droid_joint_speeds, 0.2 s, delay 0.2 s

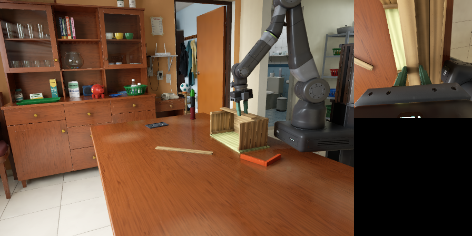R joints 9 26 116 -3 44 68, 350 -121 939, -10 -1 -99, -96 -24 10, 31. Torso joints 483. Base. Camera 795 1053 1210, -8 -97 -23, -100 9 -3

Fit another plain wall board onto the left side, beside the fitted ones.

[-0.01, 0.07, 0.03, 0.00, -0.09, 0.02, 0.82, 0.000, 0.000, 0.000, 0.00]
